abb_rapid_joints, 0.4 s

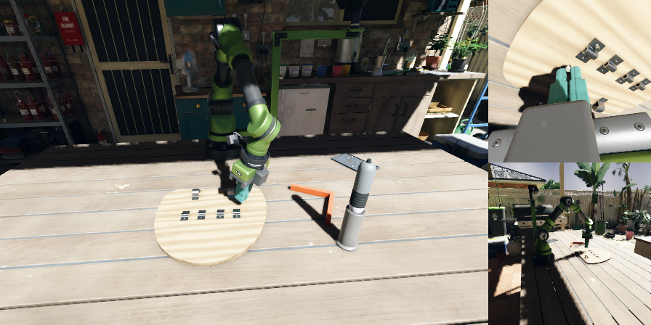R joints -8 36 6 96 -36 74 -45, 401 52 53, -19 -23 -95, 74 -68 2, 6. Camera 906 29 422, -88 5 -47, 7 100 -2
MoveAbsJ [-8.2,36.5,6.3,96.0,-36.4,74.2,-45.0], vmax, fine, tool0;
g_MoveTo 6.1;

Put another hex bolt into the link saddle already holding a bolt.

MoveAbsJ [-2.9,29.3,3.8,106.8,-17.5,53.5,-17.9], vmax, fine, tool0;
g_MoveTo 3.7;
